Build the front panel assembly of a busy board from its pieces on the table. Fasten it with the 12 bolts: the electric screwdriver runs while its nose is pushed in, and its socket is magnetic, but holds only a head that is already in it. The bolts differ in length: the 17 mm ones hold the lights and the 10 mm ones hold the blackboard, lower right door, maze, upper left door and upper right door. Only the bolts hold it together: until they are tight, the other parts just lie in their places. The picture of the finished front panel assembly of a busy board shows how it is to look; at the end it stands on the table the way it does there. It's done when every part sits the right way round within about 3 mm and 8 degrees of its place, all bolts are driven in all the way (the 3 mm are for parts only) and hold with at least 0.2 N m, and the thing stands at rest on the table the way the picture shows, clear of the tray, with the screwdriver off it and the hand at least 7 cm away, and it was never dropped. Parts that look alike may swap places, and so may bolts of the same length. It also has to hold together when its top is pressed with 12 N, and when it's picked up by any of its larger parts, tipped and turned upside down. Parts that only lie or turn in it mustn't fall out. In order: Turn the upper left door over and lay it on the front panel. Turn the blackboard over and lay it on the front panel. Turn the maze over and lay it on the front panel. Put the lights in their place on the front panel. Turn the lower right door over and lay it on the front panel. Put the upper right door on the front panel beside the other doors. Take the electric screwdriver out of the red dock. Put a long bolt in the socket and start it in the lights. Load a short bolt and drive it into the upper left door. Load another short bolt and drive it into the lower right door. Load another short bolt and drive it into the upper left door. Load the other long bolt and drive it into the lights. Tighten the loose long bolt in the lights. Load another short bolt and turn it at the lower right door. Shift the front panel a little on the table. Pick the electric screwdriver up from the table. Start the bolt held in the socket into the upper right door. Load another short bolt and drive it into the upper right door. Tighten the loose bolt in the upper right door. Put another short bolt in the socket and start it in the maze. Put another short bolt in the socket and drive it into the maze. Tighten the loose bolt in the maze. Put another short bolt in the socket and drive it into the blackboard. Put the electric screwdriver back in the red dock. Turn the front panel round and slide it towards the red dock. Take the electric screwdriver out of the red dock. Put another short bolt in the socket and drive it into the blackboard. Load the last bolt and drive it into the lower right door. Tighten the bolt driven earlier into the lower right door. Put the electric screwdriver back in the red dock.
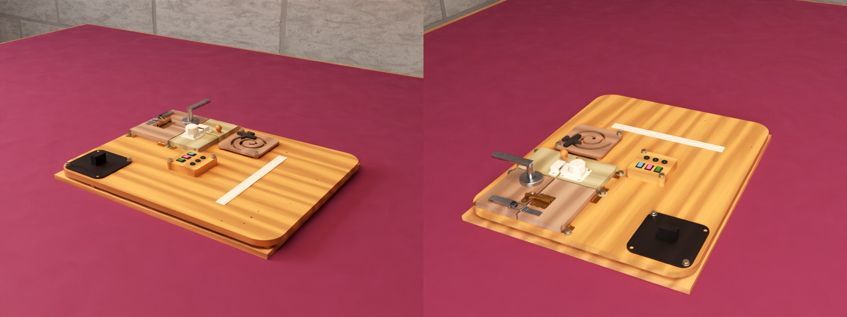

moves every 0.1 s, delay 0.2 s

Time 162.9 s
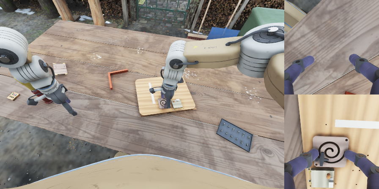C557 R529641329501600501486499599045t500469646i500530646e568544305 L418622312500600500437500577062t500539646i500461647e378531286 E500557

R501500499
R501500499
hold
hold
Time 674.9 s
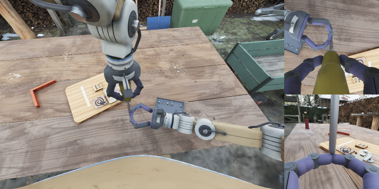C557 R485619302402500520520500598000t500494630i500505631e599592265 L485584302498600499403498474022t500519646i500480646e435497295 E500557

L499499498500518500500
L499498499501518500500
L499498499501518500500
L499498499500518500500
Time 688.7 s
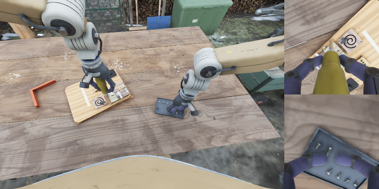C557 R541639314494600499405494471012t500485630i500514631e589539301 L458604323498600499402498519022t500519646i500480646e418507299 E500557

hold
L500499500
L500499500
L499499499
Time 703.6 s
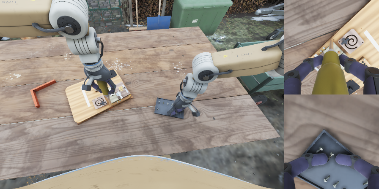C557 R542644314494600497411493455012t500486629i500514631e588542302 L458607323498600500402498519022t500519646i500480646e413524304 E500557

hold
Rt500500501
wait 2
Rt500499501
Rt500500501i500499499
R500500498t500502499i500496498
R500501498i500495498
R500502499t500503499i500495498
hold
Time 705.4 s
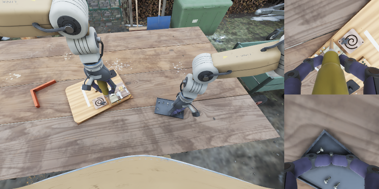C557 R542644314494600497411494455000t500492627i500507628e588542302 L458607323498600500402498519022t500519646i500480646e413524304 E500557

R499500498
hold
R500498498
R500495498t500501500i500497499
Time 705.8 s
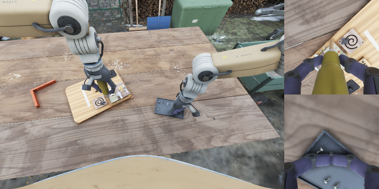C557 R542644314494600497411493455000t500492628i500507628e588542302 L458607323498600500402498519022t500519646i500480646e413524304 E500557

R500492499t500502500i500496499
R500489499t500503499i500495498
R500487499t500504498
R500487499i500494497
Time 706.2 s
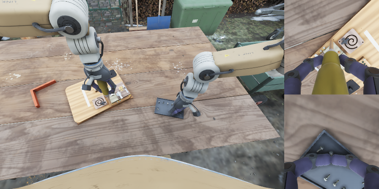C557 R542642313494600497411493456000t500492629i500506629e588541301 L458607323498600500402498519022t500519646i500480646e413524304 E500557

R500490499t500504498
hold
Rt500504498
hold
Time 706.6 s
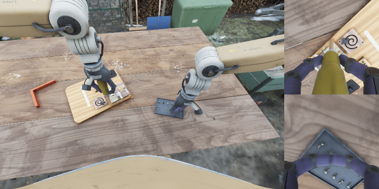C557 R542638313494600497411493456000t500492629i500506629e589538301 L458607323498600500402498519022t500519646i500480646e413524304 E500557

R500499499
hold
hold
hold
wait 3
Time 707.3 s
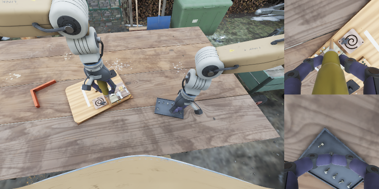C557 R542638313494600497411493455000t500492629i500506630e589538301 L458607323498600500402498519022t500519646i500480646e413524304 E500557

hold
hold
hold
hold
Rt500504497
hold
hold
Ri500494497
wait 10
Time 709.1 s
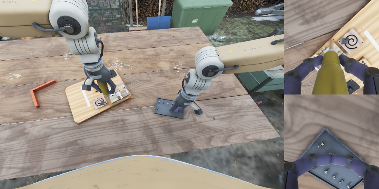C557 R542638313494600497411493456000t500492629i500506630e589538301 L458607323498600500402498519022t500519646i500480646e413524304 E500557

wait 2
R500497499
R500491499500501500500 L500496499
R499484499500504500500 L500492499e501491499
R498480500499512499500 L500484499e502482497
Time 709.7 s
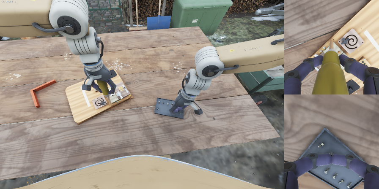C557 R542638313494600497411493456000t500492629i500506630e589538301 L458607323498600500402498519022t500519646i500480646e413524304 E500557

R497481501498521499500 L500477498e502477495
R496486501498532499500 L501475498e503475494
R495490502497540500500 L501477497e503477494
R494494502497542500500 L502484495e503483495
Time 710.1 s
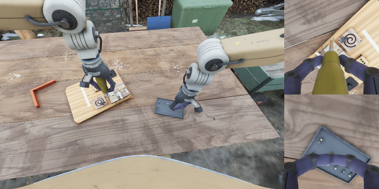C557 R541631314494600497404494472000t500492629i500506630e590534301 L458601323498600500402498519022t500519646i500480646e413518302 E500557

R494495503497544499500 L502489494
R494495503497544499500 L502492494e502491497
R494494503496543499500 L502493494
R494494503496544500500 L503493494e503491497
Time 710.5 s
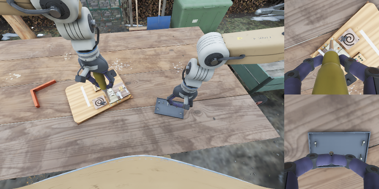C557 R539628315493600497406495534000t500493629i500506630e590536301 L459595322498600500402498519022t500519646i500480646e414510300 E500557

R494495502497543500500e496497501 L503493493
R493495501497537501500 L503493493e502492497
R489495499496530504500e501499500 L502494494e502492496
R486496496496521507500t500505497 L502494494500500499500
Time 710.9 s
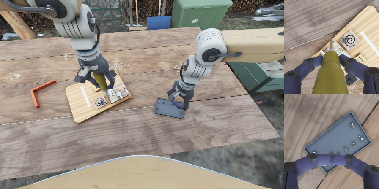C557 R537627317492600496445499584000t500493629i500506629e589537302 L460593320498600500402498519022t500519646i500480646e415507299 E500557

R484495495497513509500 L503492494e502492496
R483497493498509511500e511515496 L503493493
R482497493498507511500t500504497 L502493493
R482497493498506512500 L502493494
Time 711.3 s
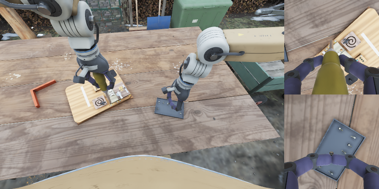C557 R531625316482598495476501597000t500493629i500506630e591537301 L462591318499600500402499519022t500519646i500480646e415503297 E500557

R482497493498506512500t500502498i500498499 L502494494
R483497494498506511500 L502493494
R483497493499506511500 L503493494
R484497493499506512500t500503498i500497499 L503493494
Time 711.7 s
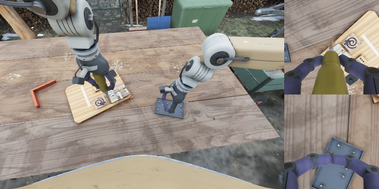C557 R523624314465594495486500599000t500493629i500506630e596544299 L462589316499600500402499519022t500519646i500480646e415501296 E500557

R484497493499505512500 L502494494e504493496
R484497494500505512500t500504498i500496499 L502494494
R484496493500505512500t500504497i500496498 L503493494e504492496
R484497493500505512500t500505497i500495498 L502493494
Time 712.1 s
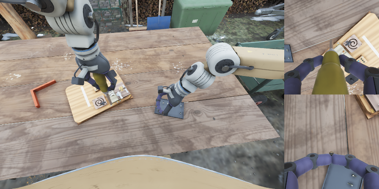C557 R515623311450586497495501600000t500493629i500506630e600550296 L463587314498600500402498519022t500519646i500480646e416499295 E500557

R485498494500505511500t500503498i500497499 L502493494
R485498494500504512500 L502494494
R485497494501504512500 L502494494
R486497494501504512500 L502494494
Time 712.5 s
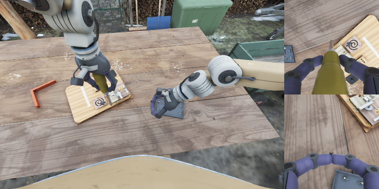C557 R508623309436577501502501600000t500493629i500506630e604557292 L465585312499600500402499519022t500519646i500480646e417496294 E500557

R486498494501504512500 L502493494
R486498494501504512500 L502493494
R486498493501503512500 L503493494
R487498494502503511500t500504498 L503494494
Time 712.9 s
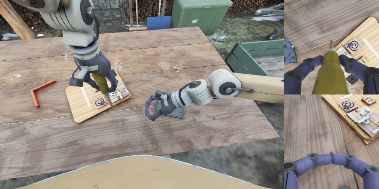C557 R501622307424564506508500600000t500493629i500506630e606564287 L466583309499600500402499519022t500519646i500480646e417495293 E500557

R488498495502503511500e501515489 L502494494500501500500
R489499495501503512500 L501493494
R489499495502502512500 L502493494
R489499495502502512500i500496498 L503494494
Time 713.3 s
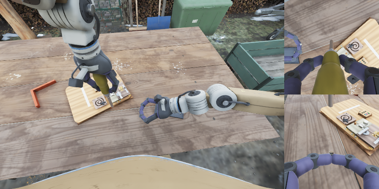C557 R495621305414551511512500599000t500494629i500506630e607572282 L467581307499600500402499519022t500519646i500480646e418494292 E500557

R489499495502503512500 L503494494
R490499496502503511500 L506495495
R491499496502502511500 L510496496
R493499497502501511500 L514498497500500499500
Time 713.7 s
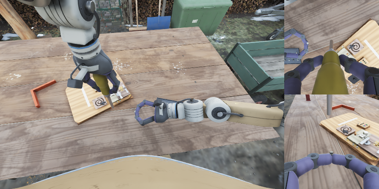C557 R490621304407535514516500599000t500494629i500506630e606579276 L468579305499600500402499520022t500519646i500480646e418493291 E500557

R494499497502501511500 L517500498
R494499497502501511500 L518501498
R494499497502501511500 L518501499
R494499497502501510500 L517503499
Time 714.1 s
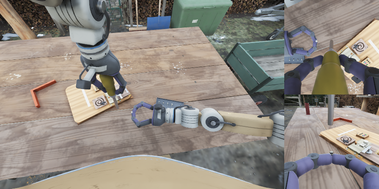C557 R487620303404521517517500598000t500494629i500506630e603586271 L473578305499600500402499520022t500519646i500480646e423493292 E500557

R495499497502501509500 L515505498
R496499497501500507500 L512506499
R497499498501500504500 L509506499
L506504499
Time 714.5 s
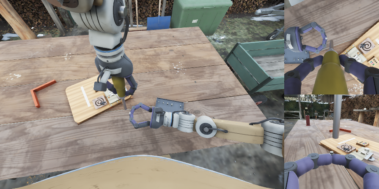C557 R484620302402504519519500598000t500494629i500506630e600591268 L482581304499600500402499520022t500519646i500480646e431494293 E500557

L503502499
L501500499
hold
hold
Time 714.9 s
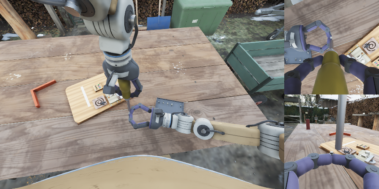C557 R484620302402500519519500598000t500494629i500506630e598592267 L485583304499600500402499520022t500519646i500480646e434496294 E500557

hold
hold
hold
hold
hold
hold
hold
hold
hold
hold
hold
hold
Lt500470484
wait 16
L499498497501495500500e501498498
L499498495501488500500
L498499494500485500500i500544472
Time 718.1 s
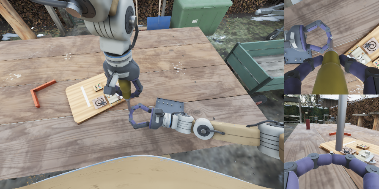C557 R484620302402500519519500598000t500494629i500506630e598592267 L485584304499600500402499520022t500519646i500480646e434496294 E500557

L498500494499484500500
L499500495500484500500
L499499496500484500500
L499499497500484500500
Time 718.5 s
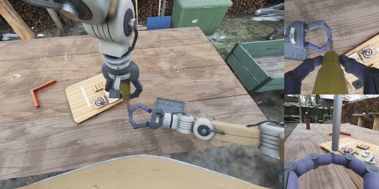C557 R484620302402500519519500598000t500494629i500506630e598592267 L484584303499600500400499503022t500519646i500480646e434496295 E500557

L499499499500483500500
L499499499500484500500
L500499498500485500500e502498498
Re500498503 L500499497500489500500
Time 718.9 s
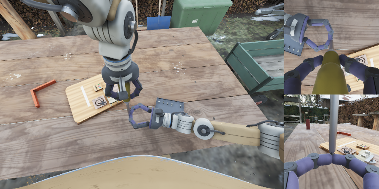C557 R484620302402500519519500598000t500494629i500506630e598592267 L484584302499600500403499475022t500519646i500480646e434498295 E500557

L499498497e501494496
hold
L498498499500500500500
L498498500
